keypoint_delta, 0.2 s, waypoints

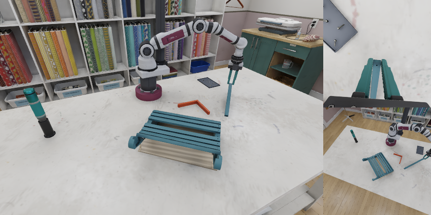R 455 498 1030, -1 100 -1, 94 1 -35, 19. Camera 564, 0 56 83, 100 0 0

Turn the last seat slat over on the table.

R500520501506499501498499504
